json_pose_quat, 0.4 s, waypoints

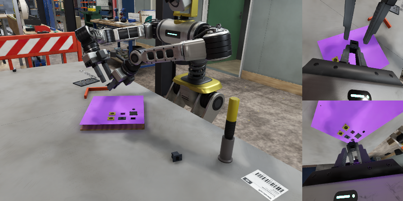R 476 17 186, -23 48 -85, -90 -43 0, 37. L 464 44 153, 30 -64 -71, -90 -43 0, 18. Base. Camera 836 921 485, -50 -77 -39, -84 55 0
{"right": {"position": [0.476, 0.017, 0.186], "rotation": [0.145, -0.813, 0.514, 0.233], "gripper": 0.037}, "left": {"position": [0.464, 0.044, 0.153], "rotation": [0.206, 0.781, -0.495, 0.322], "gripper": 0.018}, "base": [0.000, 0.000, 0.000]}

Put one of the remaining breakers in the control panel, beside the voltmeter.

{"right": {"position": [0.473, 0.025, 0.171], "rotation": [0.146, -0.813, 0.514, 0.233]}, "left": {"rotation": [0.205, 0.781, -0.495, 0.321], "gripper": 0.010}}
